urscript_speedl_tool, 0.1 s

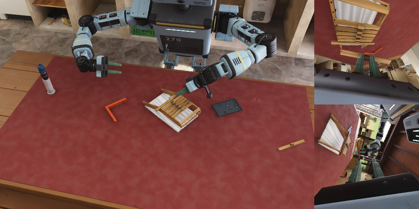R -237 1000 1183, 98 0 -22, 11 -86 49, 30. L 87 1043 1029, -66 73 16, -58 -36 -73, 17. Base. Camera 1241, -2 74 67, 100 3 0

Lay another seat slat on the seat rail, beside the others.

speedl(in_tool([0.000, 0.000, -0.032, 0.00, 0.00, 0.00]), a=5) # right
rq_move(186) # right
speedl(in_tool([0.091, -0.015, 0.035, 0.63, 0.98, 0.00]), a=5) # left
rq_move(233) # left
set_base([0.000, 0.000, 0.00])
